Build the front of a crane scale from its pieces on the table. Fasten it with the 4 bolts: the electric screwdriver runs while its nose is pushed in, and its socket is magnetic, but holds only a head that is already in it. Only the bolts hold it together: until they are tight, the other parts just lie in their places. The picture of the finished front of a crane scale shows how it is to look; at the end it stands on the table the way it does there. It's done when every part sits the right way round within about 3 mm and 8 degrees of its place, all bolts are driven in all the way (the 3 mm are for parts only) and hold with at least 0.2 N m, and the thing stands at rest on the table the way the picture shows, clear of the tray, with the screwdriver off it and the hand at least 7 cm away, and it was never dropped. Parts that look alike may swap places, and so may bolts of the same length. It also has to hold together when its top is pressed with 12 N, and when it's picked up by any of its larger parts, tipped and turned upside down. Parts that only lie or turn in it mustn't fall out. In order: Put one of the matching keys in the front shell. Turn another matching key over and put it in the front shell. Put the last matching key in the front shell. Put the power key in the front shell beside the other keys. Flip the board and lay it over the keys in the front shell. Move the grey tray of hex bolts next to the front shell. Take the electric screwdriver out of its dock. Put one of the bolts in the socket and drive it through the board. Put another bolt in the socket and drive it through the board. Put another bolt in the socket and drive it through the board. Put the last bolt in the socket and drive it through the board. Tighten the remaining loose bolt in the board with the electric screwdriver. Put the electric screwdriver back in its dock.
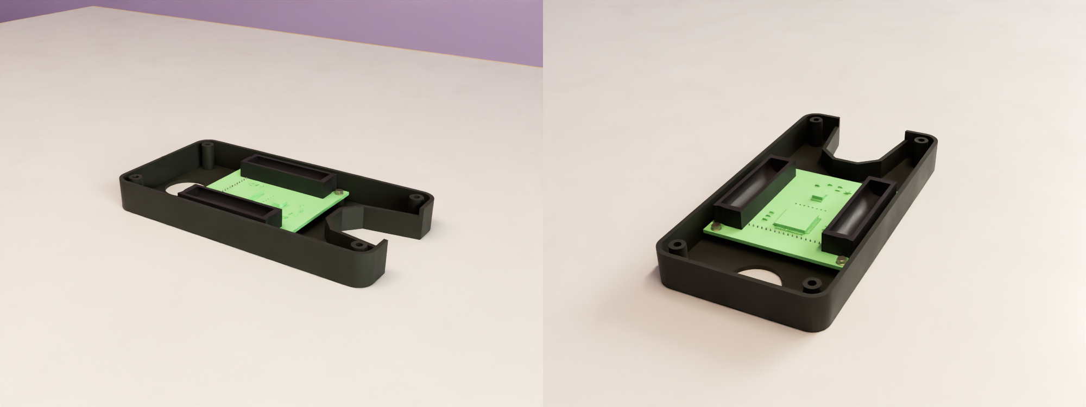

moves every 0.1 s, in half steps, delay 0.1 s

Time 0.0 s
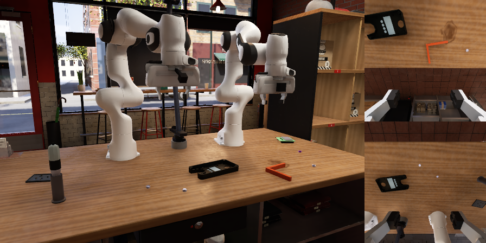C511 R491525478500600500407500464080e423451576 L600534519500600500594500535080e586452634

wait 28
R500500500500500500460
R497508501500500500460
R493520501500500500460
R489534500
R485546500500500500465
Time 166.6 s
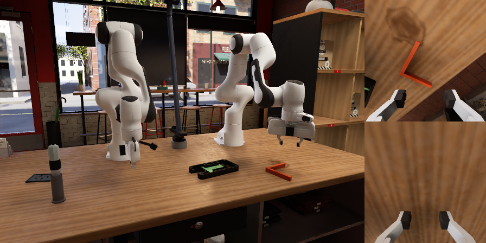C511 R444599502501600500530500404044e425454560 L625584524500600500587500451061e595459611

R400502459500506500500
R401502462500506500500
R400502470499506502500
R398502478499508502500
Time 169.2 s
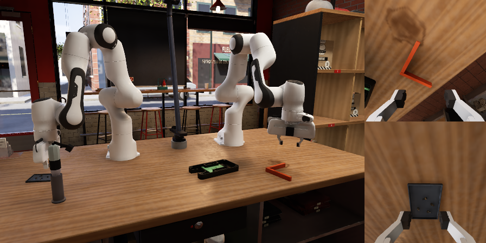C511 R352601511500600500512500401044e399458554 L625584524500600500587501451061e595459611

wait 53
R500500500500500500505
R496504498
R492510499
R486520498
R479526498499502497500
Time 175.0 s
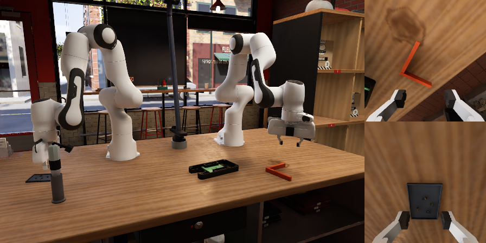C511 R351602510500600500512500401049e398459553 L625584524500600500587501451061e595459611

R477532499
R477534499499502497500
R481532498
R487524499
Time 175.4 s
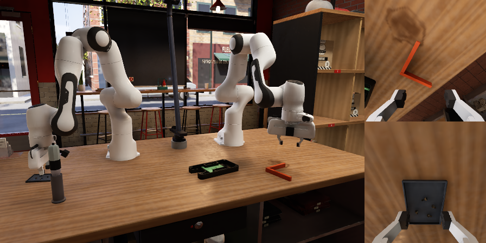C511 R347608510502600500511500401049e393463547 L625584524500600500587500451061e595459611

R494518499
R498514499
R500512500
R500508500
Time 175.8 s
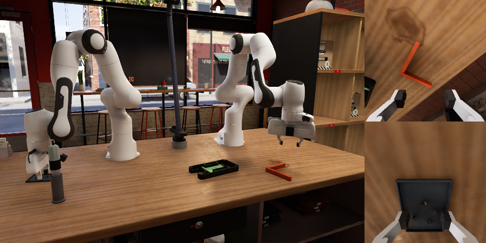C511 R345613510503600500510499401049e389466544 L624584524500600500587500451061e595459611

R500506500
R500504500
R500504500
hold
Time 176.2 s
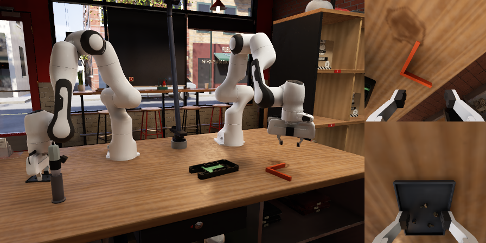C511 R345614510502600499510499401049e388467543 L625584524500600500587501451061e595459611

R500504500
hold
hold
hold
hold
R500506500
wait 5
